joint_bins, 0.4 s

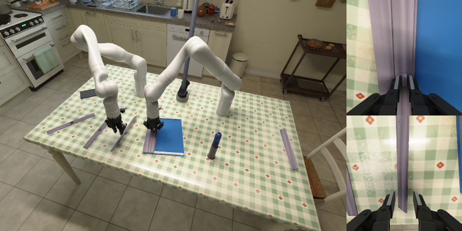R joints -25 52 -58 95 49 62 130, 537 -267 860, 0 0 -100, 3 100 0, 33. L joints 46 49 -5 83 5 48 114, 420 -82 803, 0 0 -100, -24 97 1, 14. Camera 1116 223 1705, -68 -18 -71, -29 96 4

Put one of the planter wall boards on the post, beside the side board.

129 129 130 129 130 126 126 98 128 126 128 127 128 131 128 42
